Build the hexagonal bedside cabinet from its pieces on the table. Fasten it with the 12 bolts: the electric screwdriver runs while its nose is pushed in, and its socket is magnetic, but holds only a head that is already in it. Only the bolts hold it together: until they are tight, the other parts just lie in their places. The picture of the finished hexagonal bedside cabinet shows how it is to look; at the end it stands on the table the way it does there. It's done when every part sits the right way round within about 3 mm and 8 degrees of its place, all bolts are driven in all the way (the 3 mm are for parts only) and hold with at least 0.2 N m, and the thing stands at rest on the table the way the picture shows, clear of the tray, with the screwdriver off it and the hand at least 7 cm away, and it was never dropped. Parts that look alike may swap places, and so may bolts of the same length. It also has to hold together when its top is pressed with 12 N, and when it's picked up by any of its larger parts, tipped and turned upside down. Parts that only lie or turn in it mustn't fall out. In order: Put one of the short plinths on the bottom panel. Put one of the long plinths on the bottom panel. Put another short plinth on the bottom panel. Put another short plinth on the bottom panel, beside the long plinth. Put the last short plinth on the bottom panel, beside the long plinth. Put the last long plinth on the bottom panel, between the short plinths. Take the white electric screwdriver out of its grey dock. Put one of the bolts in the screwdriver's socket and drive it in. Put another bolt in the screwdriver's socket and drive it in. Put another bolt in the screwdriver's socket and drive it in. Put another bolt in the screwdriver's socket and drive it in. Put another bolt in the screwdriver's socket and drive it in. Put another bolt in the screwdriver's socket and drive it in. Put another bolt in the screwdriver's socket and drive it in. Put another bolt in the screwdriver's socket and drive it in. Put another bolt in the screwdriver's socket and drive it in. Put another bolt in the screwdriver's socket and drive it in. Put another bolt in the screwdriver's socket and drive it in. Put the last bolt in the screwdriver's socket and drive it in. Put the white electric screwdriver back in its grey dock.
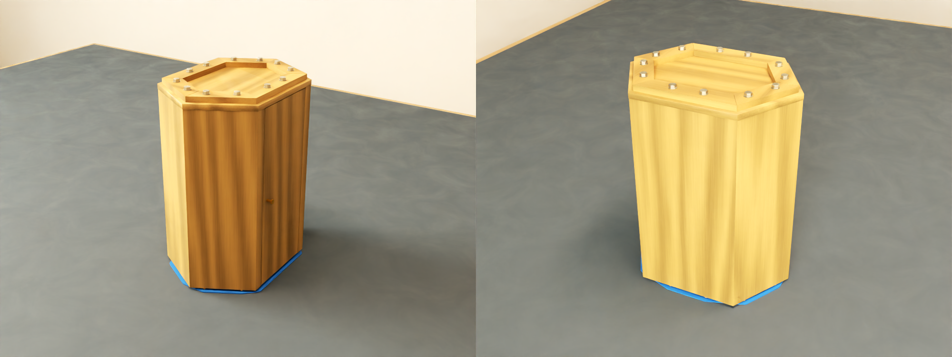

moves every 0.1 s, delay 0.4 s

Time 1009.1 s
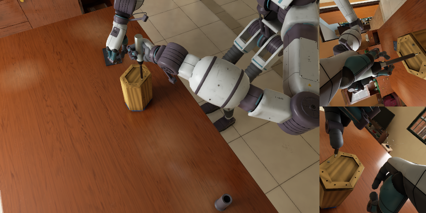C557 R450702452500600500447501415000t524543633i527574635m508554593e474680584 L461670422408540503495496400000t584382597i531452596m507458580e609660350

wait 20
R500500501500502500500 L500500500
R500500504500504501500t500502499i500498499m500500499 L500501500
R499501507500507501500t501504498i501496498m500499496 L500502500
R497502511500511500500t501505498i501496498 L501502500
R496503515500515500500i500497499m500500496 L501502500
R495505519501518500500i500498500m500500496 L501501500
R495506520501519500500t500502500m500500496
R494506519500520500500t499498502i499502502m500500506e502500508 L500499501
R494506519500520501500t499497502
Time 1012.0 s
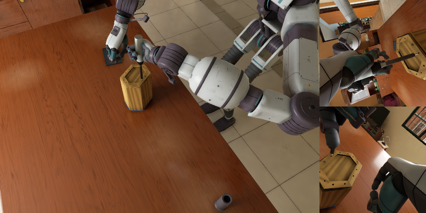C557 R450702454500600500439500421000t525547631i528570634m508554590e474680586 L461671422408540503495496400000t584382597i531452596m507458580e609660350

R494507520501520501500 L500500500
R494507520501520500500 L501500499
R494507519501520500500m500501500 L501500500
R495507518501520501500 L501500501
R494506518501520501500 L500500501
